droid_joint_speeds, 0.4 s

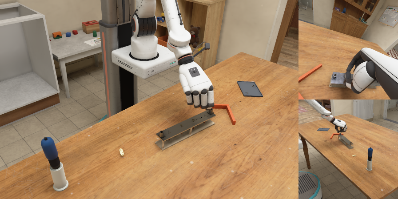R joints 23 13 125 -90 -8 105, 619 -169 97, 16 16 -97, 88 -46 7, 0, tips 24 56 155, 26 75 157, 9 62 97, -15 59 86, -30 57 78. Torso joints 448. Base. Camera 1113 -948 717, -61 58 -55, 68 73 1

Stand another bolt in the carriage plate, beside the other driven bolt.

[0.51, 0.28, -0.36, -0.58, -0.71, 0.22, 1.00, 0.000, 0.000, 0.000, 0.000, 0.000, 0.000, 0.000, 0.000, 0.000, 0.000, 0.000, 0.000, 0.000, 0.000, 0.000, 0.000, 0.000, 0.000, 0.000]
